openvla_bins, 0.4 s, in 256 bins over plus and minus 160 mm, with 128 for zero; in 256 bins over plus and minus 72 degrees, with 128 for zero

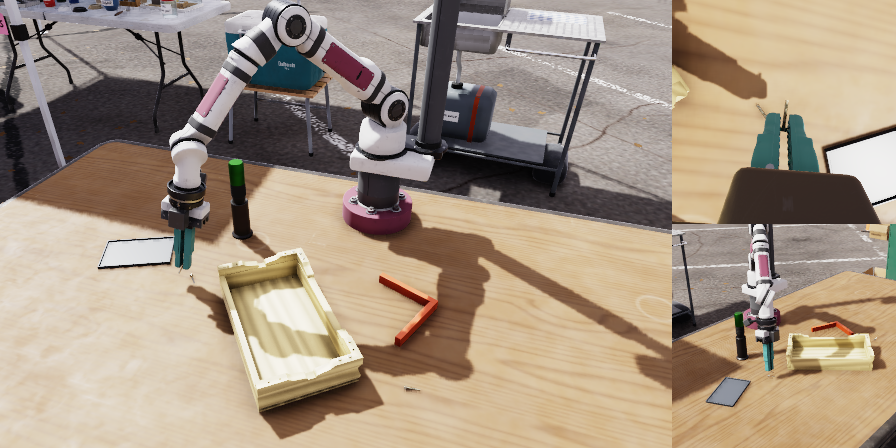R -307 76 1019, -18 86 47, -97 -24 7, 6. Camera 688, 2 -83 -56

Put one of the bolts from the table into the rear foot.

155 108 104 177 103 125 11
